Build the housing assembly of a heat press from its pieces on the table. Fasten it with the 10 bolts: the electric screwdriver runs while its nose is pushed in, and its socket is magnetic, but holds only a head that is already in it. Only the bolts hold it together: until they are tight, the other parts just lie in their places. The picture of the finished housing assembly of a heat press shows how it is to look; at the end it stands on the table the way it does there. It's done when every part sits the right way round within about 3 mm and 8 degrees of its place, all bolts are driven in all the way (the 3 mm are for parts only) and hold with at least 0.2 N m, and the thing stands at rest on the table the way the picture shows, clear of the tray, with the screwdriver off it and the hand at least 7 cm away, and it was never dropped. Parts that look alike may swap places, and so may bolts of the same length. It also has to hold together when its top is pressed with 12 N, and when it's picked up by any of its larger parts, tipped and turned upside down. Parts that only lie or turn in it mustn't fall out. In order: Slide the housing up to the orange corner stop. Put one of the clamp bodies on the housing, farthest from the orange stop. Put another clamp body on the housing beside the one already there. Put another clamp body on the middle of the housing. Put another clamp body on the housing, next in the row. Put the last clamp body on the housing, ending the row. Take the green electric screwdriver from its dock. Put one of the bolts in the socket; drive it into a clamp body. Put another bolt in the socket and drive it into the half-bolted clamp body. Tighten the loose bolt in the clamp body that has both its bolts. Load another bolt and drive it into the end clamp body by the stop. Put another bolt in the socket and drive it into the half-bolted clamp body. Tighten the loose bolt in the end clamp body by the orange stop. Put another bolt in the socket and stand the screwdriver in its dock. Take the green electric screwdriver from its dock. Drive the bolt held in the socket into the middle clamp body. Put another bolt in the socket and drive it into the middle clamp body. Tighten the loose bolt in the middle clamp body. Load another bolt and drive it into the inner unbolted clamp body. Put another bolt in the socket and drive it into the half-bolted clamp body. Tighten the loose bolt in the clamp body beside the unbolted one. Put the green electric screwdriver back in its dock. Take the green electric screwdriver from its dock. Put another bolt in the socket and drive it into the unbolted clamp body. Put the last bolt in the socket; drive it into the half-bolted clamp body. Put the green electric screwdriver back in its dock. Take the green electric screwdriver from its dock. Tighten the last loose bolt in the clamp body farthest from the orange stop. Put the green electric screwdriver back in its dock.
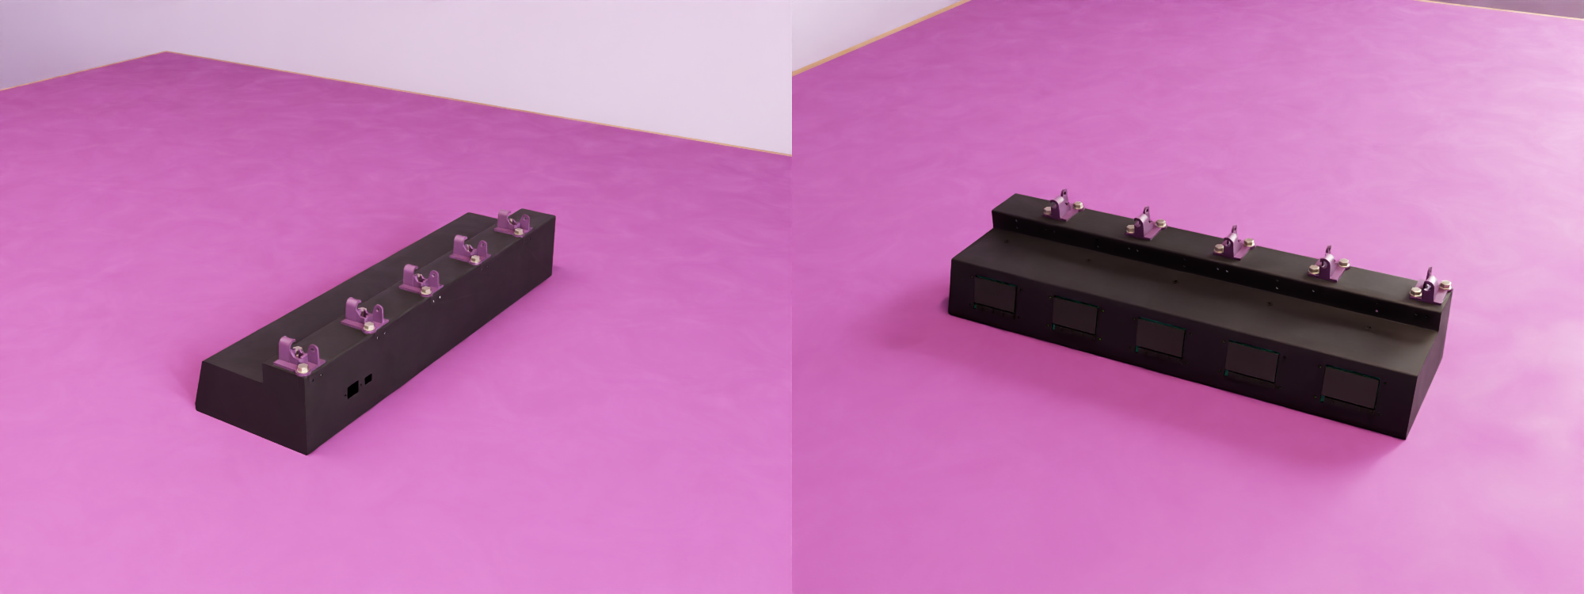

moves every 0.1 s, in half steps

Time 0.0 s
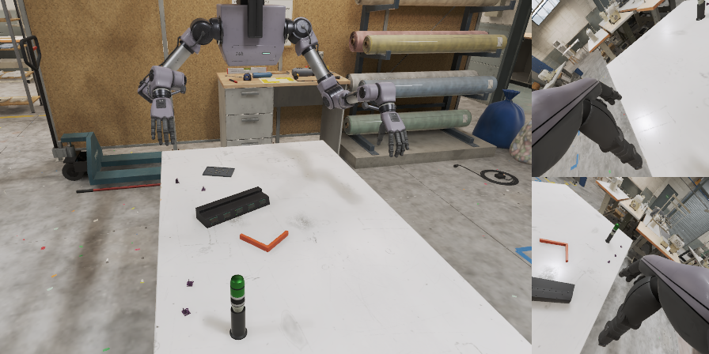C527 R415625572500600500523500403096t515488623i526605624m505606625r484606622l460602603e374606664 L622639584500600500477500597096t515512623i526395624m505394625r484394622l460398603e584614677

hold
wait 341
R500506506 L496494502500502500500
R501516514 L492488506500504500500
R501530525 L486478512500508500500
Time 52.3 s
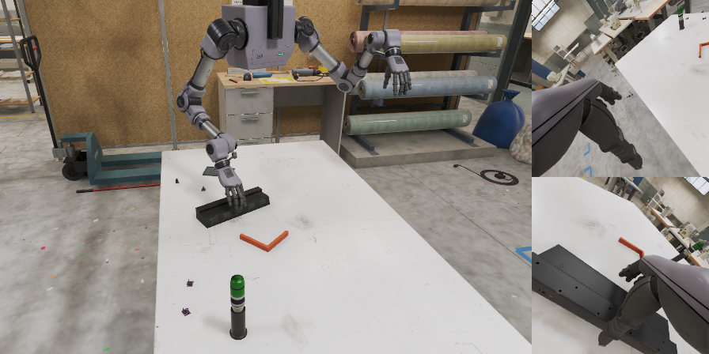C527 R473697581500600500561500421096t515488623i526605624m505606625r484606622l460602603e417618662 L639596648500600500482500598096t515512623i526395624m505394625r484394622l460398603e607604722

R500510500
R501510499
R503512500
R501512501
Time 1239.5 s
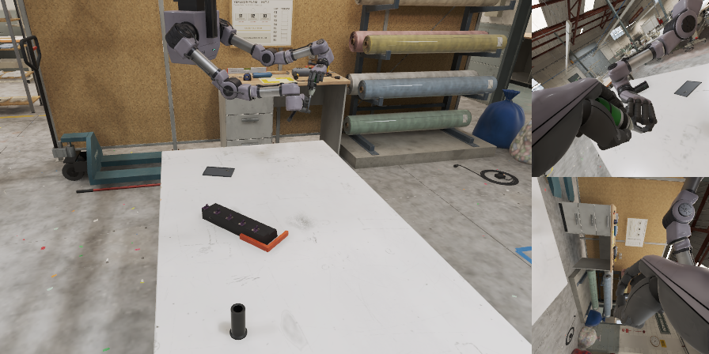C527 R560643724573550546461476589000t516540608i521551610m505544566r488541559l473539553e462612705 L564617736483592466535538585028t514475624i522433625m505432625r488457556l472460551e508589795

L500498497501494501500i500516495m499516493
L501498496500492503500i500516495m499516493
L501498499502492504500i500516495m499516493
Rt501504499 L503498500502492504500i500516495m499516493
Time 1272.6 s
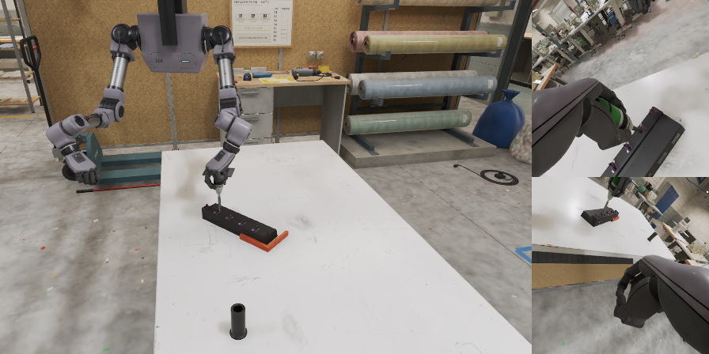C527 R336675565500600500585500448000t515541608i521550610m505543570r489541562l473538556e330627653 L460667558506600506584492554028t514475624i522433625m505432626r488457556l472460551e464622644

Li500516495m499516494
Li500516495m499516494
Li500516495m499516493
Li500516495m499516493
Li500516495m499515493
Li500516495m499515493
Li500516495m499515493
Li500516495m499516494
Li500516495m499516494
Li500516495m499516494
Li500516495m499516493
Li500516495m499516493
Li500516495m499515493
Li500516495m499515493
Li500516495m499515493
Li500516495m499516494
Li500516495m499516494
Li500516495m499516494
Li500516495m499516493
Li500516495m499516493
Li500516495m499515493
Li500516495m499515493
Li500516495m499515493
Li500516495m499516494
Li500516495m499516494
Li500516495m499516494
Li500516495m499516493
Li500516495m499516493
Li500516495m499515493
Li500516495m499515493
Li500516495m499515493
Li500516495m499516494
Li500516495m499516494
Li500516495m499516494
Li500516495m499516493
Li500516495m499516493
Li500516495m499515493
Li500516495m499515493
Li500516495m499515493
Li500516495m499516494
Li500516495m499516494
Li500516495m499516494
Li500516495m499516493
Li500516495m499516493
Li500516495m499515493
Li500516495m499515493
Li500516495m499515493
Li500516495m499516494
Li500516495m499516494
Li500516495m499516494
Li500516495m499516493
Li500516495m499516493
Li500516495m499515493
Li500516495m499515493
Li500516495m499515493
Li500516495m499516494
Li500516495m499516494
Li500516495m499516494
Li500516495m499516493
Li500516495m499516493
Li500516495m499515493
Li500516495m499515493
Li500516495m499515494
Li500516495m499516494
Li500516495m499516494
Li500516495m499516493
Li500516495m499516493
Li500516495m499515493
Li500516495m499515493
Li500516495m499515494
Li500516495m499516494
Li500516495m499516494
Li500516495m499516493
Li500516495m499516493
L501498499i500516495m499515493
Li500516495m499515493
L501500499i500516495m499515493
L501500499i500516495m499516494
L501500499i500516495m499516494
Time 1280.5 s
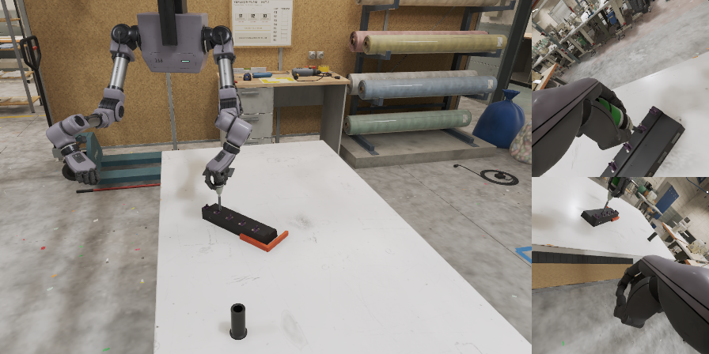C527 R336675565500600500585500448000t515541608i521550610m505543570r489541562l473538556e330627653 L460667557506600506584492554028t514475624i522433625m505432625r488457556l472460551e464622644

Li500516495m499516494
Li500516495m499516493
L499500499i500516495m499516493
Li500516495m499515493
L500500500i500516495m499515493
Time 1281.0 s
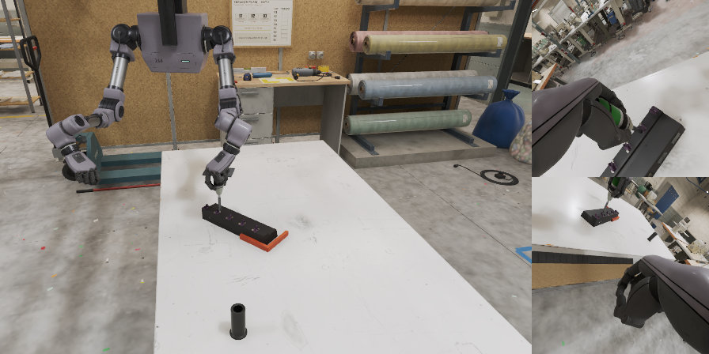C527 R336675565500600500585500448000t515541608i521550610m505543570r489541562l473538556e330627653 L460668557506600506584492554028t514475624i522433625m505432625r488457556l472460551e464622644

L501500499i500516495m499515493
L501502499i500516495m499516494
L500500497i500516495m499516494
L500500497i500516495m499516494
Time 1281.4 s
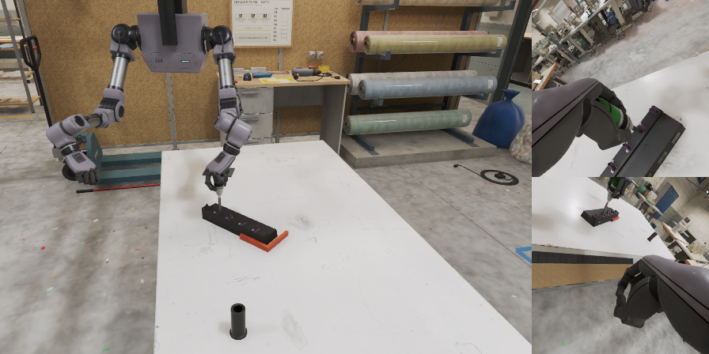C527 R336675565500600500585500448000t515541608i521550610m505543570r489541562l473538556e330627653 L460668557506600506584492554028t514475624i522433625m505432626r488457556l472460551e464622643

L499500499i500516495m499516493
L500500500i500516495m499516493
L500500500i500516495m499515493
L501500499i500516495m499515493
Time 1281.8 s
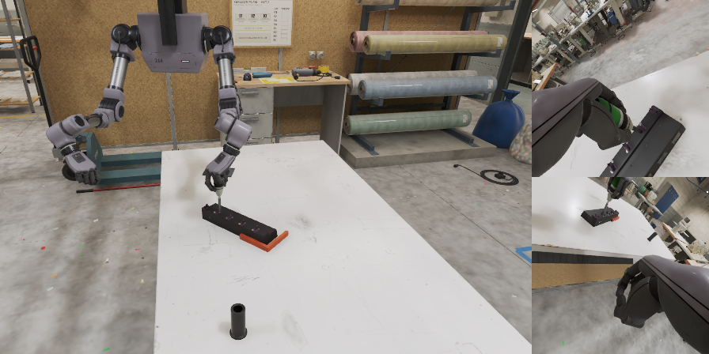C527 R336675565500600500585500448000t515541608i521550610m505543570r489541562l473538556e330627653 L460669557506600506584492554028t514475624i522433625m505432625r488457556l472460551e464622643

Li500516495m499515493
Li500516495m499516494
Li500516495m499516494
Li500516495m499516494
L500500500i500516495m499516493
Li500516495m499516493
Li500516495m499515493
Li500516495m499515494
Li500516495m499515494
Li500516495m499515494
Li500516495m499515494
Li500516495m499515494
Li500516495m499515494
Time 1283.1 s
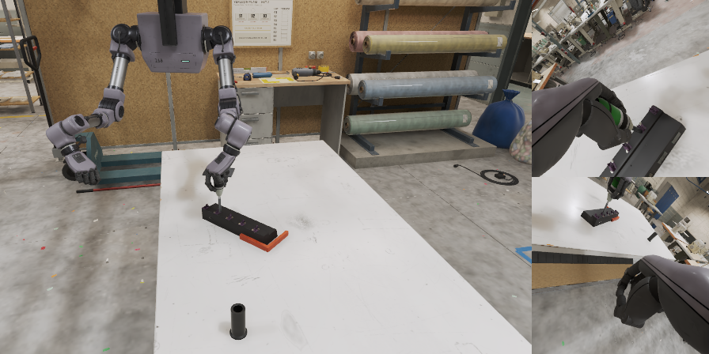C527 R336675565500600500585500448000t515541608i521550610m505543570r489541562l473538556e330627653 L460669557506600506584492554028t514475624i522433625m505432625r488457556l472460551e464622643

Li500516495m499515494
Li500516495m499515494
Li500516495m499515494
Li500516495m499515494
Li500516495m499515494
Li500516495m499515494
Li500516495m499515494
Li500516495m499515494
Li500516495m499515494
Li500516495m499515494
Li500516495m499515494
Li500516495m499515494
Li500516495m499515494
Li500516495m499515494
Li500516495m499515494
Li500516495m499515494
Li500516495m499515494
Li500516495m499515494
Li500516495m499515494
Li500516495m499515494
Li500516495m499515494
Li500516495m499515494
Li500516495m499515494
Li500516495m499515494
L499500499i500516495m499515494
Li500516495m499515494
L501500499i500516495m499515494
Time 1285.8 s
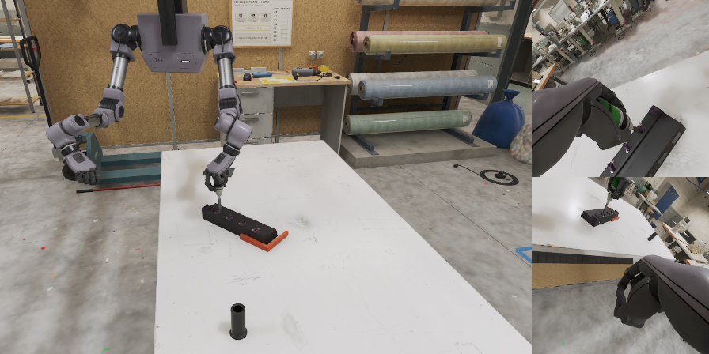C527 R336675565500600500585500448000t515541608i521550610m505543570r489541562l473538556e330627653 L460669557506600506584492554028t514475624i522433625m505432625r488457556l472460551e464622643

L504500498i500516495m499515494
L506500500i500516495m499515494
L503500503i500516495m499515494
L500500503i500516495m499516494
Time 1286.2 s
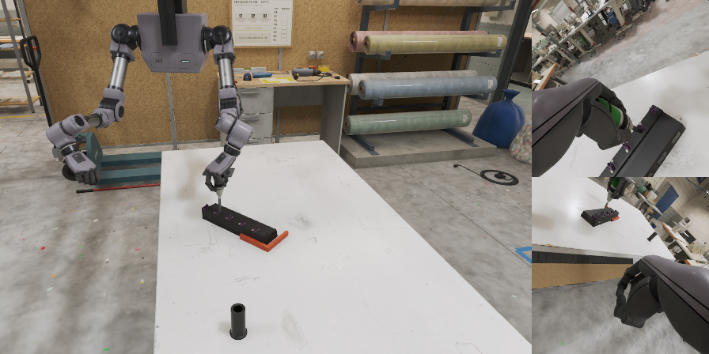C527 R336675565500600500585500448000t515541608i521550610m505543570r489541562l473538556e330627653 L460669557505600506584492554028t514475624i522433625m505432625r488457556l472460551e465622643

L499502501i500516495m499516494
L497502500i500516495m499516494
Li500516495m499515494
L499502499i500516495m499515494
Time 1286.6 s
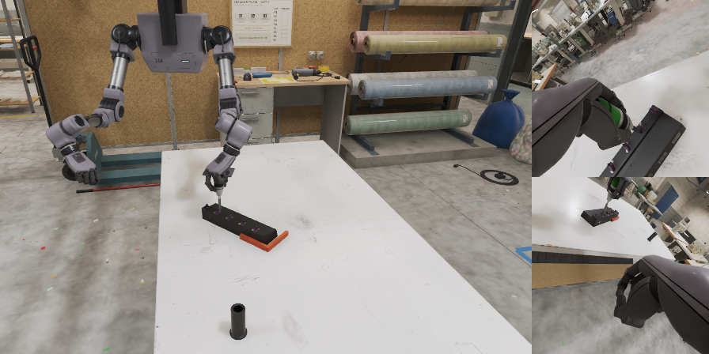C527 R336675565500600500585500448000t515541608i521550610m505543570r489541562l473538556e330627653 L460669557506600505584492554028t514475624i522433625m505432625r488457556l472460551e464622644

L501502499i500516495m499515494
Li500516495m499515494
Li500516495m499515494
L499502501i500516495m499515494
Li500516495m499515494
Li500516495m499515494
Li500516495m499515494
Li500516495m499515494
Li500516495m499515494
Li500516495m499515494
Li500516495m499515494
Li500516495m499515494
Li500516495m499515494
Li500516495m499515494
Li500516495m499515494
Li500516495m499515494
Li500516495m499515494
Li500516495m499515494
Li500516495m499515494
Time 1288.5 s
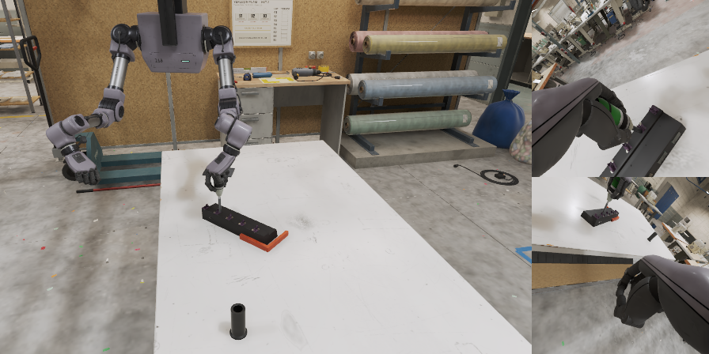C527 R336675565500600500585500448000t515541608i521550610m505543570r489541562l473538556e330627653 L460669557506600506584492554028t514475624i522433625m505432625r488457556l472460551e464622643

Li500516495m499515494
Li500516495m499515494
Li500516495m499515494
Li500516495m499515494
Li500516495m499515494
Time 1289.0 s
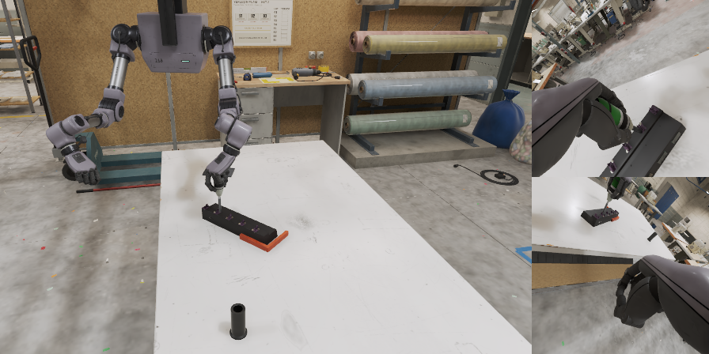C527 R336675565500600500585500448000t515541608i521550610m505543570r489541562l473538556e330627653 L460669557506600506584492554028t514475624i522433625m505432625r488457556l472460551e464622643

Li500516495m499515494
Li500516495m499515493
Li500516495m499515493
Li500516495m499515494
Li500516495m499515494
Lt504470490i500516495m499516494
Li500516495m499516494
Li500516495m499516494
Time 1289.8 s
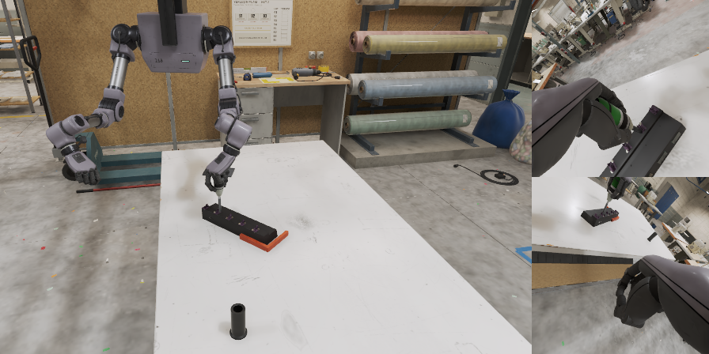C527 R336675565500600500585500448000t515541608i521550610m505543570r489541562l473538556e330627653 L460669557506600506584492554027t515475624i522433625m505432625r488457556l472460551e464622643

Li500516495m499516494
Lt503471490i500516495m499515494
Li500516495m499515494
Li500516495m499515494
Li500516495m499515494
L501504501i500516495m499515494
Li500516495m499515494
L500506503i500516495m499515494
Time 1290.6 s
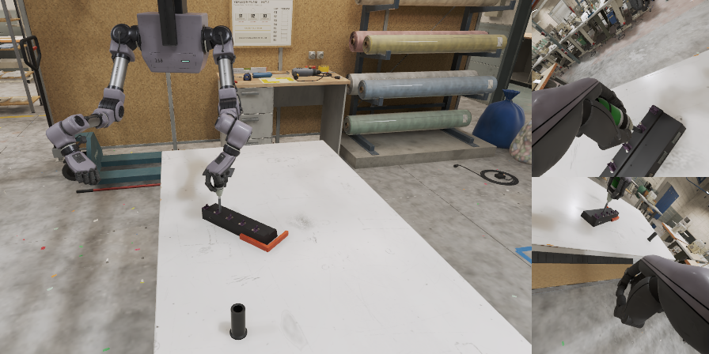C527 R336675565500600500585500448000t515541608i521550610m505543570r489541562l473538556e330627653 L460669557506600505584492554027t515475624i522433625m505432625r488457556l472460551e464622643

L500508503i500516495m499515494
Li500516495m499515494
Li500516495m499515494
Li500516495m499515494
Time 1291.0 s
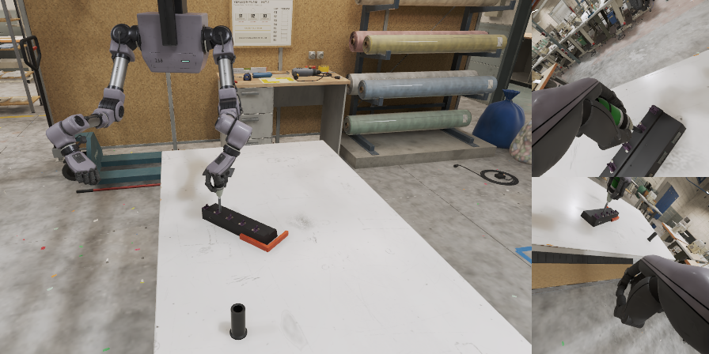C527 R336675565500600500585500448000t515541608i521550610m505543570r489541562l473538556e330627653 L460670557506600505584492554027t515475624i522433625m505432625r488457556l472460551e464622644

Li500516495m499515494
Li500516495m499515494
Li500516495m499515494
Li500516495m499515494
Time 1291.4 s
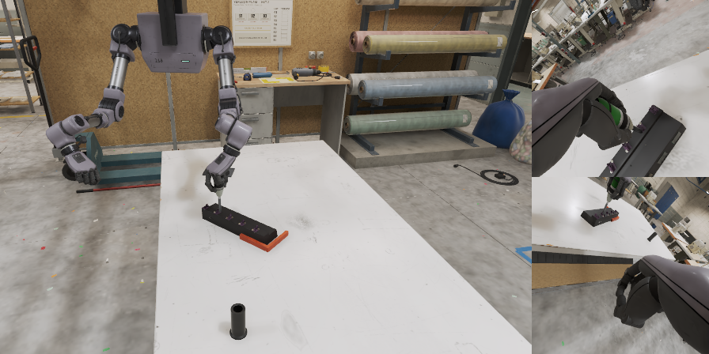C527 R336675565500600500585500448000t515541608i521550610m505543570r489541562l473538556e330627653 L460670557506600505584492554027t515475624i522433625m505432625r488457556l472460551e464622644

Li500516495m499515494
Li500516495m499515494
Li500516495m499515494
Li500516495m499515494
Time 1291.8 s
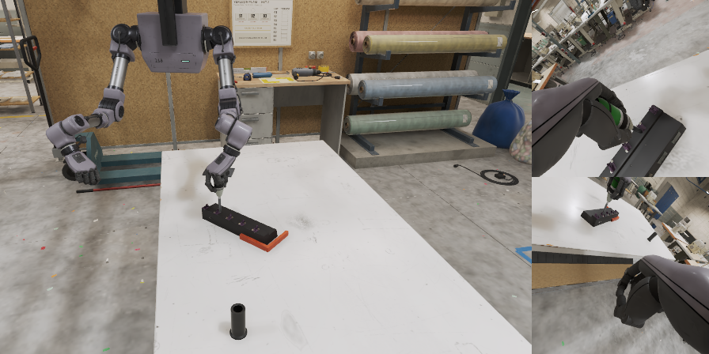C527 R336675565500600500585500448000t515541608i521550610m505543570r489541562l473538556e330627653 L460670557506600505584492554027t515475624i522433625m505432625r488457556l472460551e464622644

Li500516495m499515493
Li500516495m499515493
Li500516495m499515494
Lt503470490i500516495m499516494
Li500516495m499516494
Li500516495m499516494
Li500516495m499516494
Lt503471490i500516495m499516494
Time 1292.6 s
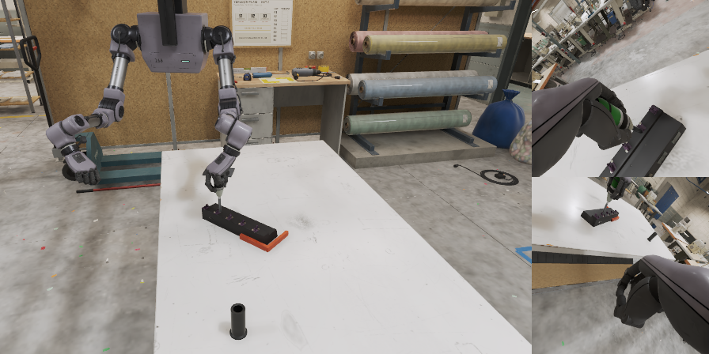C527 R336675565500600500585500448000t515541608i521550610m505543570r489541562l473538556e330627653 L460670557506600505584492554027t515475624i522433625m505432625r488457556l472460551e464622644

Li500516495m499515494
Li500516495m499515494
L499506501i500516495m499515494
Li500516495m499516494
Li500516495m499516494
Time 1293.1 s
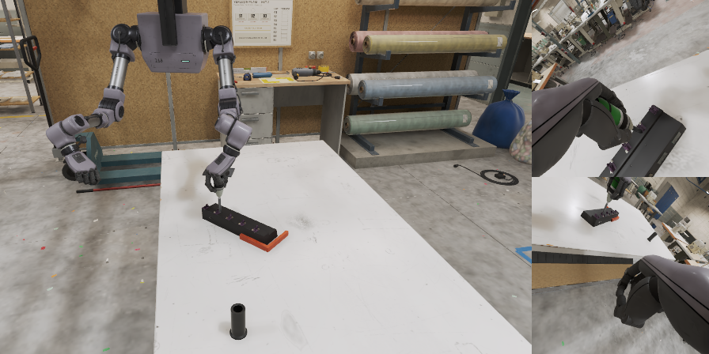C527 R336675565500600500585500448000t515541608i521550610m505543570r489541562l473538556e330627653 L460670557506600505584492554027t515475624i522433625m505432625r488457556l472460551e464622644

Li500516495m499515494
L501506501i500516495m499515494
Li500516495m499515494
Li500516495m499515494
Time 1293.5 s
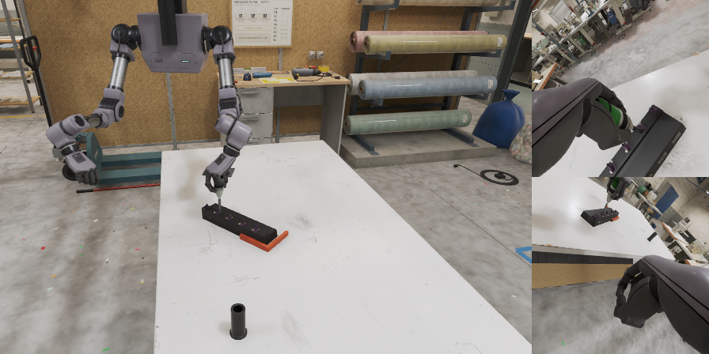C527 R336675565500600500585500448000t515541608i521550610m505543570r489541562l473538556e330627653 L460670557506600505584492554027t515475624i522433625m505432625r488457556l472460551e464622643

L500504503i500516495m499515494
Li500516495m499515494
Li500516495m499515494
Li500516495m499515494
